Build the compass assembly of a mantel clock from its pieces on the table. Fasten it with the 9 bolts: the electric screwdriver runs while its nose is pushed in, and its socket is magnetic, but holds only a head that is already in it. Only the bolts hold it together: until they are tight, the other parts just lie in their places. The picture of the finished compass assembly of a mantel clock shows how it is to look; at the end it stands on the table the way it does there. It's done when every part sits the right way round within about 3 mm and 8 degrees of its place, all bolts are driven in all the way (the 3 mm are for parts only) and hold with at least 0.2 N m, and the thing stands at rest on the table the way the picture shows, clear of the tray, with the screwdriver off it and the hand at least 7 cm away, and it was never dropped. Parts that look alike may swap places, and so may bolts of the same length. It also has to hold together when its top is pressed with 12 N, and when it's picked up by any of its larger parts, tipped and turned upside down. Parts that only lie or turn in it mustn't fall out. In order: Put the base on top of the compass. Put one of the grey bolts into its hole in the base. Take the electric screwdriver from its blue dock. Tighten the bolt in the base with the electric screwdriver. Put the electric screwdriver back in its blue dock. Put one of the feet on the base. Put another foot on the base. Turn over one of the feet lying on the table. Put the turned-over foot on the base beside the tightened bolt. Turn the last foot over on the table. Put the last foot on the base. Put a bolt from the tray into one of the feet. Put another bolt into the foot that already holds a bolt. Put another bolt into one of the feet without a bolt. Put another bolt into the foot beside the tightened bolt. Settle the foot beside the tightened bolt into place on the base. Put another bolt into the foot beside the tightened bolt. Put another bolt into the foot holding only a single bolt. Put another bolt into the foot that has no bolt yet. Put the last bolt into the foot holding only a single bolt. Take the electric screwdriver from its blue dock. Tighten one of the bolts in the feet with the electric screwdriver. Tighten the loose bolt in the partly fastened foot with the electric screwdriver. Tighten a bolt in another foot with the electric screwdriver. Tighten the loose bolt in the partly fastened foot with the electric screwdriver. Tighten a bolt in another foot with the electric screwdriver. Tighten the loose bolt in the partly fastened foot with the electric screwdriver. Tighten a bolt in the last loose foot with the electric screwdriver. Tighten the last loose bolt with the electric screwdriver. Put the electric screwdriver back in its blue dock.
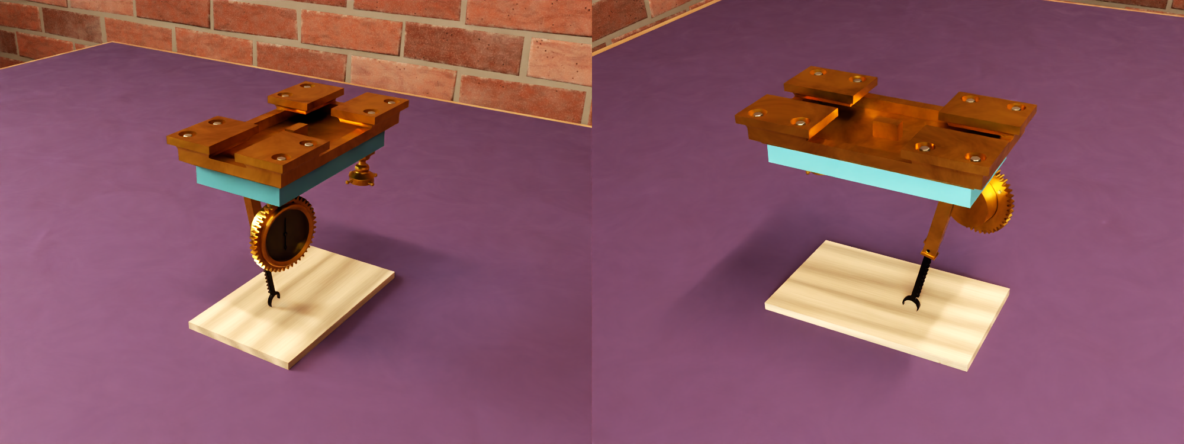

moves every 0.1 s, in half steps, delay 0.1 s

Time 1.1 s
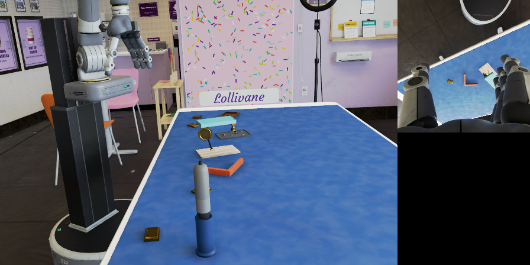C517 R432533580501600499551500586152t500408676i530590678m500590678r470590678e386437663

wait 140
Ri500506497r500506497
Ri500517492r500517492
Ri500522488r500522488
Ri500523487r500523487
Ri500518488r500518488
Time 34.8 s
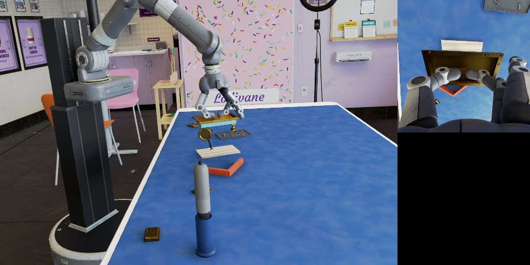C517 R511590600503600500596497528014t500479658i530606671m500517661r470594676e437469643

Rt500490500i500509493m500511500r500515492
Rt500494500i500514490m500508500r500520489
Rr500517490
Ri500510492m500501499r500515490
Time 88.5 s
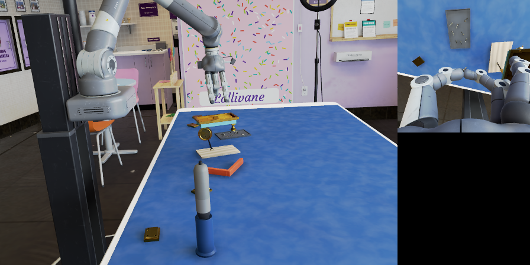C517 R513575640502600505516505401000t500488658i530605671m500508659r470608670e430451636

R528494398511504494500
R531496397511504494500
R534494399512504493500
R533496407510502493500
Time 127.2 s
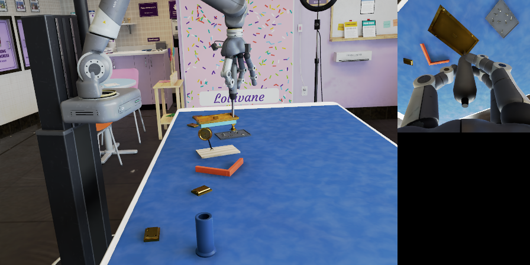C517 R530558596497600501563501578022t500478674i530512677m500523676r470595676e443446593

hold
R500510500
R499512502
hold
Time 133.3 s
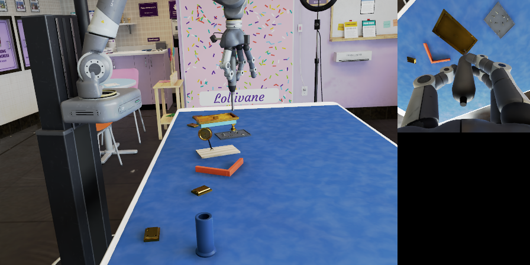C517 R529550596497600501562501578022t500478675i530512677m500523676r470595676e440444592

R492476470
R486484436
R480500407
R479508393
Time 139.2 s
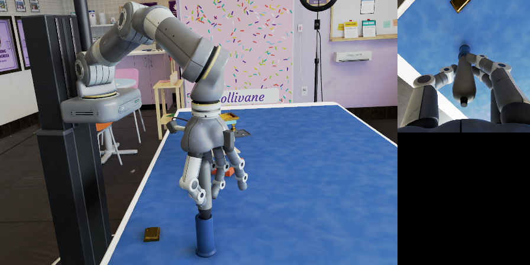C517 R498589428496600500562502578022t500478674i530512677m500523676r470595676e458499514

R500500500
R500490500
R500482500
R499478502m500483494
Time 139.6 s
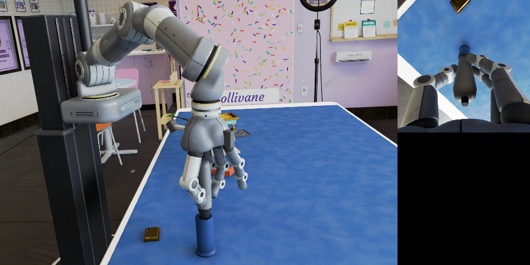C517 R499588428496600500562502578022t500478674i530512677m500523676r470595676e458498514

R501482503
hold
hold
hold
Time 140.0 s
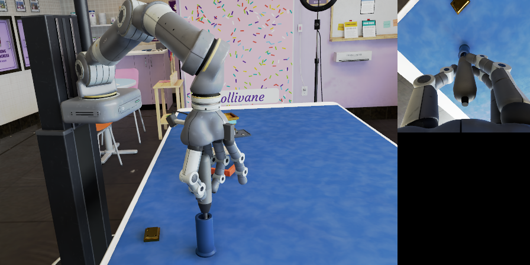C517 R499586429496600500562502578022t500478674i530512677m500523676r470595676e458497514

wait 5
R497500501
R497504501
R496508500
R496512500
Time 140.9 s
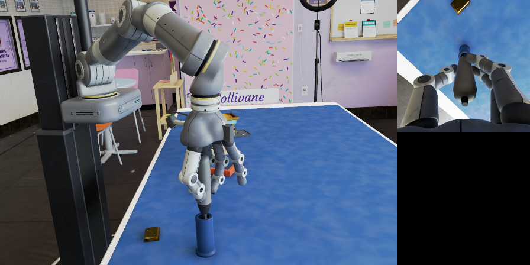C517 R498587428496600500562502578022t500478674i530512677m500523676r470595676e457497514

R497514501
R500512500
R500510500
R500508500
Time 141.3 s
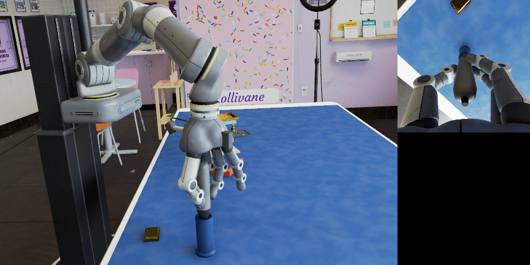C517 R498590428496600500562502578022t500478674i530512677m500523676r470595676e458498514

R500506500
R501504498
hold
hold
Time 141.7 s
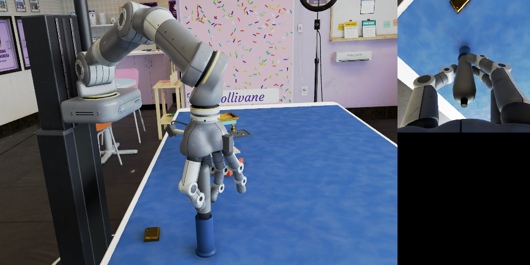C517 R498591429496600501562502578022t500478674i530512677m500523676r470595676e458499513

hold
R501502498t500513495i500491496m500487496
Rt500504499i500497499m500496499
Rt500499500i500501500m500501500
Rt500498500i500502500m500502500
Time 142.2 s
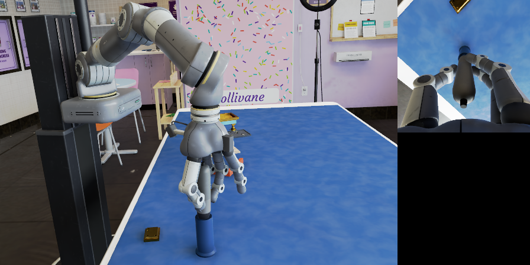C517 R498591428496600501562502578024t500476675i530512677m500524677r470595676e458499513

R500502500t500497500i500503500m500503500
Rt500496500i500504500m500504500
Rt500486500i500519501m500514501r500515492
Rt500482501i500533501m500522501r500517491
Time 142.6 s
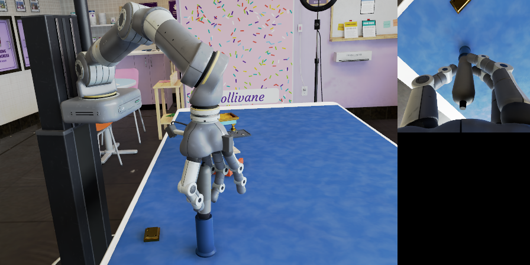C517 R498591428496600500562502578035t500471675i530518677m500530677r470597675e458499513

Rt500485501i500530501m500516501r500520488
Ri500515500m500506500r500516489
Ri500502500m500498500r500513490
hold
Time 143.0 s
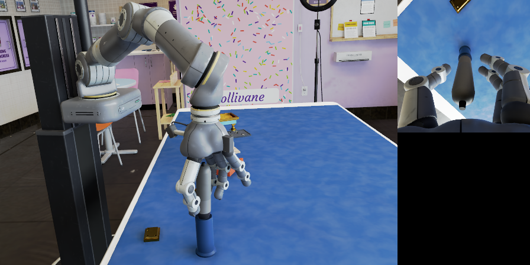C517 R498592428496600500562502578063t500457676i530544678m500544678r470620661e458499514

Rr500505496
hold
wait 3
Rr500502498
R498490499
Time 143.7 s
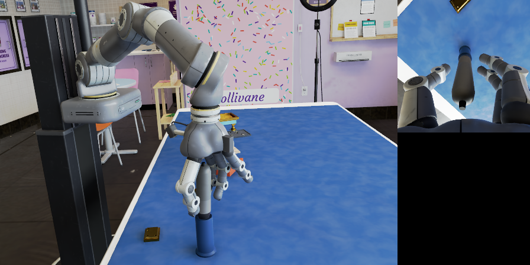C517 R498592428496600500562502578062t500457676i530542678m500542678r470623658e458499514

R498478499
R500458500
R502438501e500482509
R500422500
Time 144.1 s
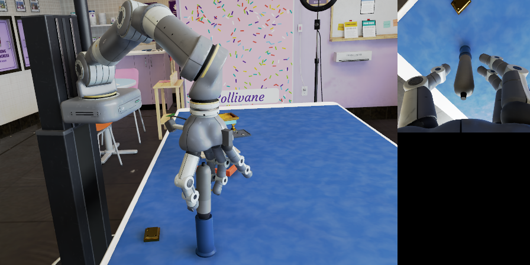C517 R498585428496600500562502578062t500457676i530542678m500542678r470623659e457496515

R500416500
R496416498
R497426501
R499444502
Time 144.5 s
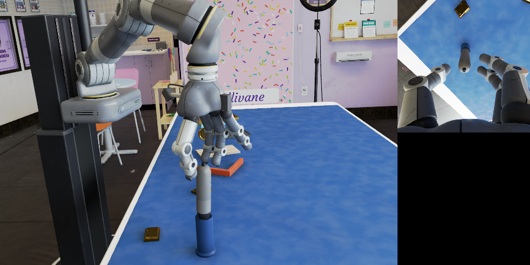C517 R498567428496600500562502578062t500457676i530542678m500542678r470623659e455491516

R502468501
R502486501
hold
hold
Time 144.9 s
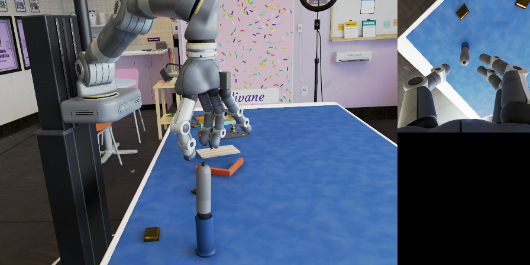C517 R498560428496600500562502578062t500457676i530542678m500542678r470623659e455491515

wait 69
Rt500498500i500501501
Rt500490503i500516503m500509503
Rt500473505i500535502m500525504
Rt500462502i500569485m500535502
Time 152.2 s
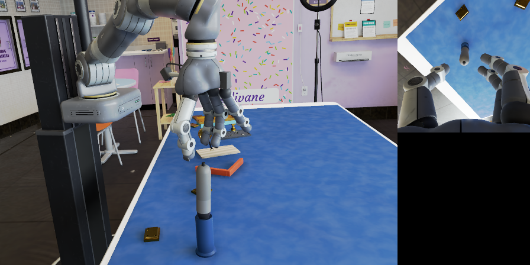C517 R498560428496600500562502578080t500448679i530557681m500551681r470623659e455492515

Rt500462498i500565478m500534498
Rt500475497i500544480m500527496
Ri500521486
Rt500491497
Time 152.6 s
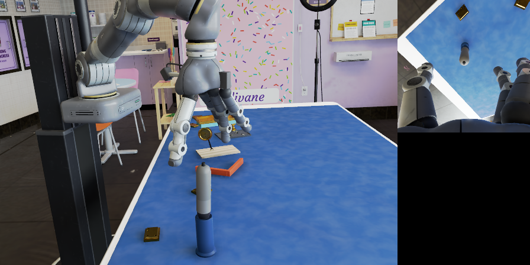C517 R498560428496600500562502578152t500412678i530620660m500588679r470623659e455492515

hold
Rt500496498
Ri500501499
R500490500
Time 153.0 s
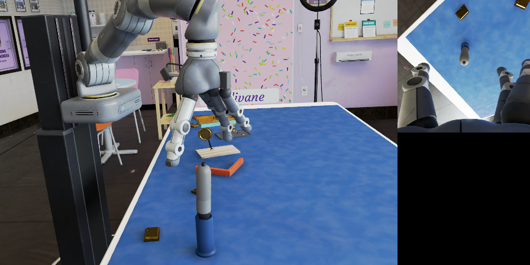C517 R498560428496600500562502578152t500408676i530624657m500591678r470623659e455492515

R499470502
R497466516t500505500m500495500r500502498
R498480543501498498500
R500496566501496498500t500511500m500489500
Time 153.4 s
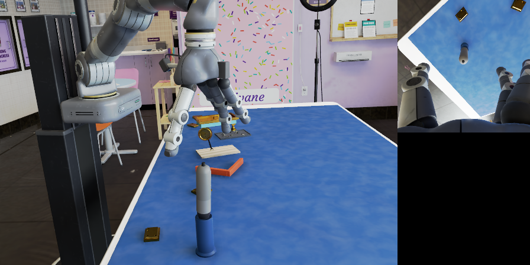C517 R498555433497600501562502579152t500411676i530625657m500586678r470622659e454484520

R495506577500496500500t500511500m500489500
R493512581500496500500t500510500m500489500e497430572
R492510583500494500500t500508500m500489500
R492508583t500506500m500489500
